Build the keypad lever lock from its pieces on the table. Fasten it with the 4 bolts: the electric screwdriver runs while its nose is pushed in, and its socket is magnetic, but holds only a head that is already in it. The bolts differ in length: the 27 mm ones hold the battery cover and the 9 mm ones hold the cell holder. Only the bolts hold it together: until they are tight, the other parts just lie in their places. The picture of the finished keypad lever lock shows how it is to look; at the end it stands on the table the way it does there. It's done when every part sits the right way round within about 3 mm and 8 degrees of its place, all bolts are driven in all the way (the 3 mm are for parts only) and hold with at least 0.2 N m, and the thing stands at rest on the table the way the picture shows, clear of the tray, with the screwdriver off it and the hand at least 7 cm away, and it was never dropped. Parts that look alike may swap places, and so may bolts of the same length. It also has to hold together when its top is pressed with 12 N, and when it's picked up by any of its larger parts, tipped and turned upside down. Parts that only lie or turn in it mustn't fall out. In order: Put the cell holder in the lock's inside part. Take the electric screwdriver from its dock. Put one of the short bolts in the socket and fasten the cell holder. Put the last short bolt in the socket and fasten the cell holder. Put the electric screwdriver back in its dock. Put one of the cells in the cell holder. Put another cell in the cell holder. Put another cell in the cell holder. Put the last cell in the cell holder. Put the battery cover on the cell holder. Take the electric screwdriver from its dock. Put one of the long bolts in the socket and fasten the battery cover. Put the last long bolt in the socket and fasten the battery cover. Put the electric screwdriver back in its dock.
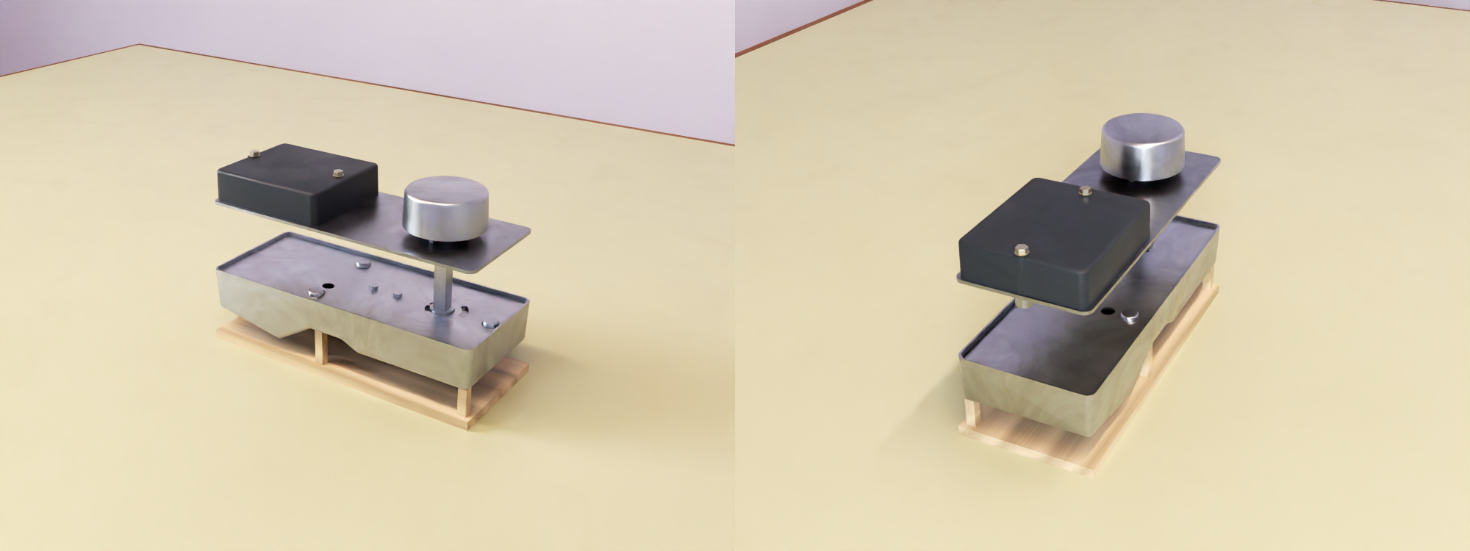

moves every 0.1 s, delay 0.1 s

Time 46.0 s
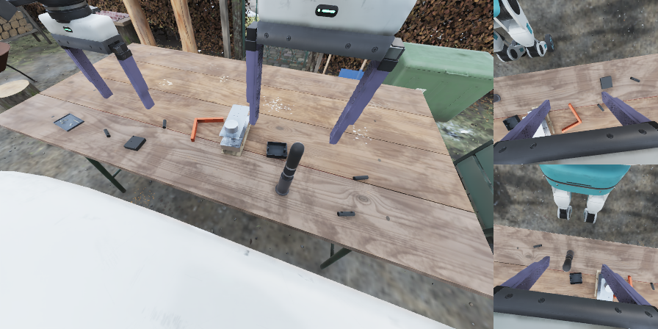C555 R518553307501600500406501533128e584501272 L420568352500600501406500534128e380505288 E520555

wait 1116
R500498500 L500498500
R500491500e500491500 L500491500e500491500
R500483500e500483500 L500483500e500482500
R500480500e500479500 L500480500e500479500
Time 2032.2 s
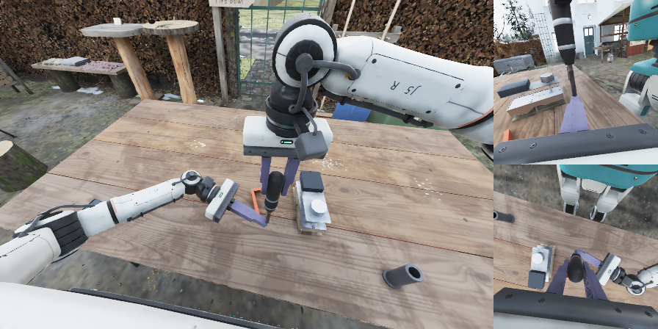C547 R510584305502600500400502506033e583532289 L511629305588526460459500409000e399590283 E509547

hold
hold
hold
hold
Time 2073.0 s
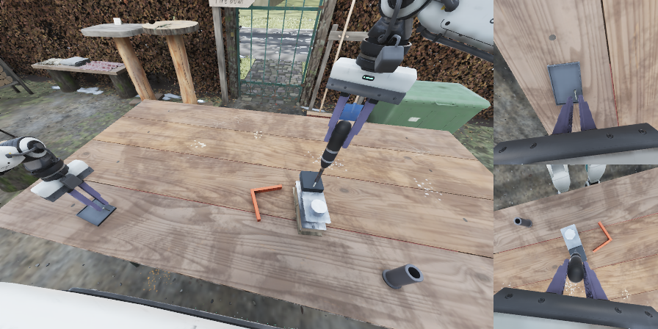C547 R552573335501600499417501555033e600521277 L364643329520598493534500594014e365550265 E509547

R500502500
R500499500
hold
hold
hold
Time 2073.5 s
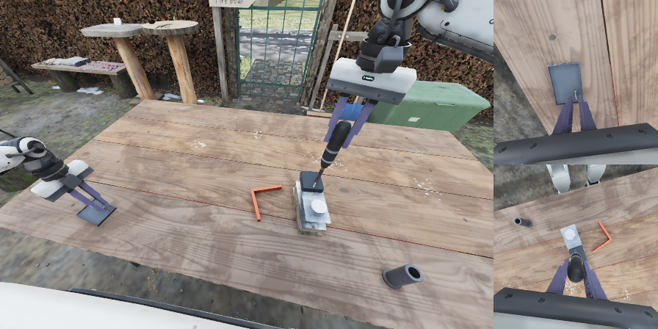C547 R552573335501600499417501555033e600521277 L365643329520598493534500594014e365550265 E509547

hold
hold
hold
hold
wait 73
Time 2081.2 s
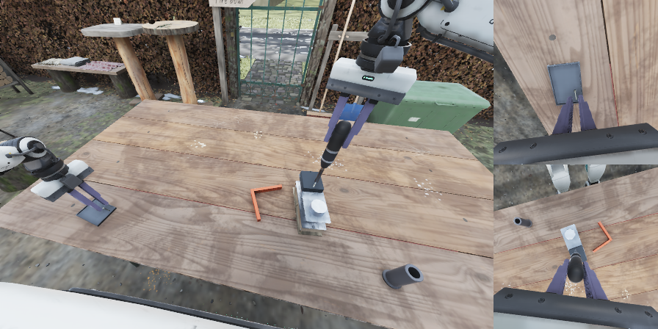C547 R552573335501600499417501555033e600521277 L364643329520598493534500594014e365550265 E509547

hold
hold
hold
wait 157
R500500499
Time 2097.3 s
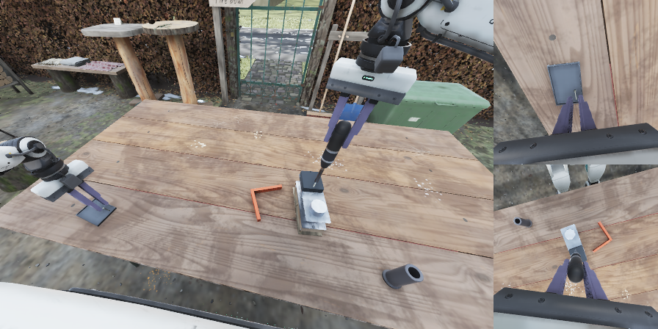C547 R552573335501600499417501555033e600521277 L364643329520598493534500594014e365550265 E509547

hold
R500500500
R500500501
R499500501
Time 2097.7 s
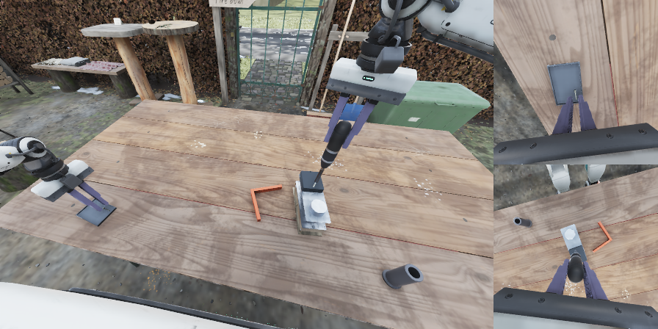C547 R552573335501600499417501555033e600521277 L365643329520598493534500594014e365550265 E509547

R499499499
hold
R501500499
hold
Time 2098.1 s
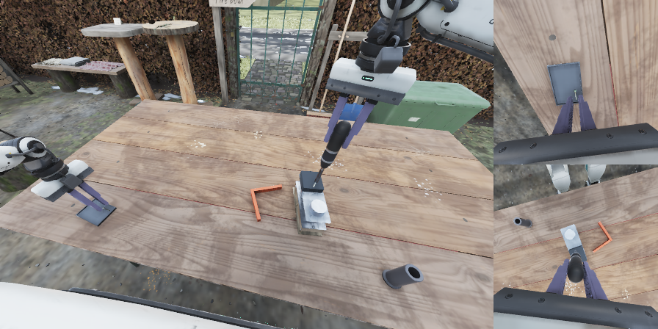C547 R552573335501600499417501555033e600521277 L365643329520598493534500594014e365550265 E509547

R501499500
R500499501
R499499501
R498500500
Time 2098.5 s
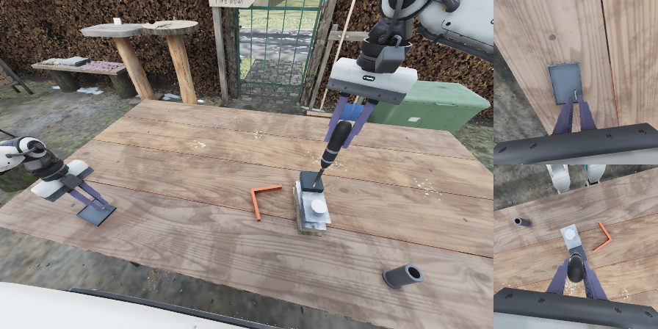C547 R552573335501600499417501555033e600521277 L365643329520598493534500594014e365550265 E509547

R499500499
R500499499
hold
R501499500
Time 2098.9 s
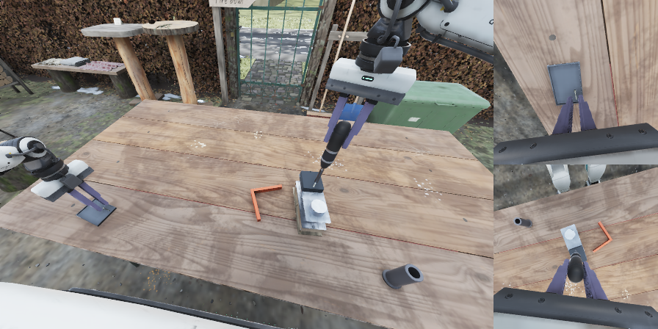C547 R552573335501600499417501555033e600521277 L365643329520598493534500594014e365550265 E509547

hold
R500500500
hold
hold
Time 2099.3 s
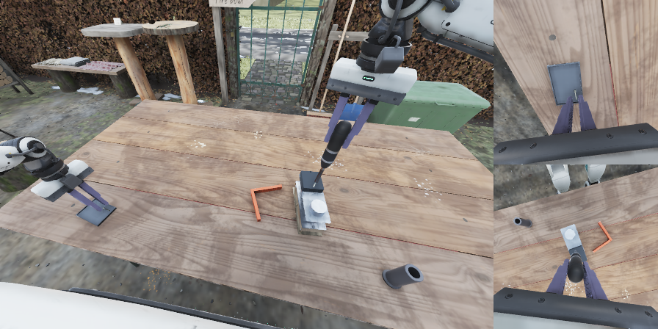C547 R552573335501600499417501555033e600522277 L364643329520598493534500594014e365550265 E509547

hold
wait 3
Re499523507
hold
hold
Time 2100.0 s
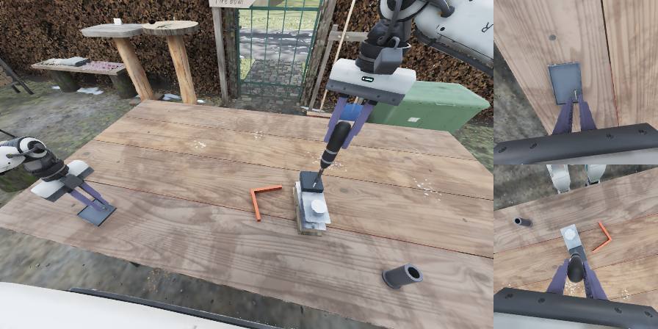C547 R552573335501600499417501555033e600528279 L365643329520598493534500594014e365550265 E509547

hold
hold
hold
hold
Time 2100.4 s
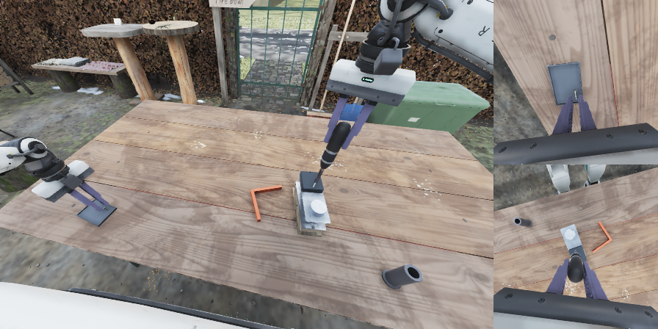C547 R552573335501600499417501555033e600528279 L365643329520598493534500594014e365550265 E509547

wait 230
R500499500
hold
hold
hold
hold
hold
R499500500
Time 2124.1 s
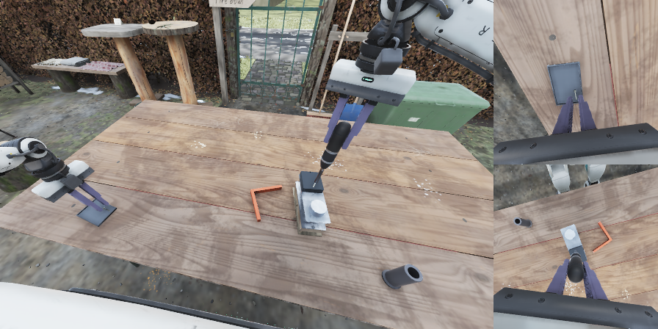C547 R552573335501600499417501555033e600528279 L365643329520598493534500594014e365550265 E509547

hold
R499500499
R500499499
R501499499
